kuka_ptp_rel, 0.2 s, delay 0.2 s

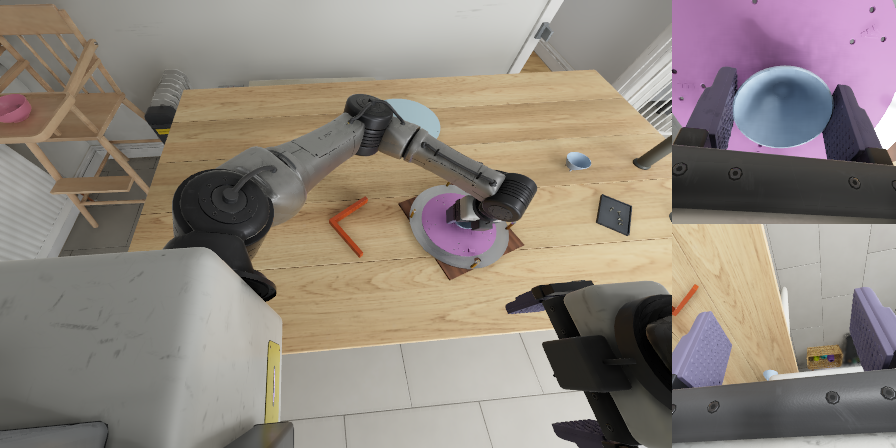R joints 96 6 -68 106 102 -110 103, 375 58 345, 0 0 -100, 0 -100 0, 94. L joints 63 54 -75 95 59 -97 122, 531 391 46, 1 32 -95, 99 -12 -3, 66. Torso joints 493. Base. Camera 165 66 626, 4 49 -87, 100 -8 0

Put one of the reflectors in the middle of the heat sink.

L: PTP_REL {A1 -0.01, A2 -0.09, A3 0.03, A4 0.06, A5 -0.03, A6 -0.09, A7 0.11}
L: GRIP(55.0)
